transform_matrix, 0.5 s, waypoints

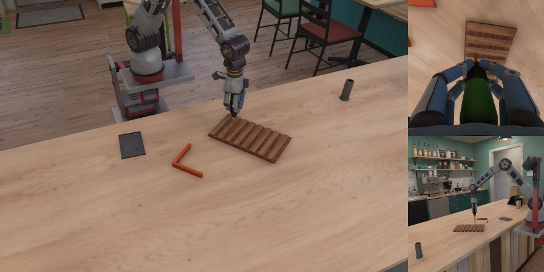R 840 215 173, 0 5 -100, -69 73 3, 7, tips 20 -10 145, 18 13 146, -18 13 145, -18 -12 145. Base. Camera 1757 -284 928, -70 28 -66, 38 93 0
matrix: -0.727 -0.686 0.004 0.840 -0.685 0.727 0.051 0.215 -0.038 0.034 -0.999 0.173; gripper: 0.007; thumb: 0.020 -0.010 0.145; index: 0.018 0.013 0.146; middle: -0.018 0.013 0.145; ring: -0.018 -0.012 0.145
base: 0.000 0.000 0.000

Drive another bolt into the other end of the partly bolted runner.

matrix: -0.724 -0.689 -0.003 0.837 -0.689 0.724 0.038 0.211 -0.025 0.030 -0.999 0.170; gripper: 0.000; thumb: 0.018 0.001 0.140; index: 0.019 -0.008 0.135; middle: -0.017 -0.007 0.135; ring: -0.017 0.010 0.134
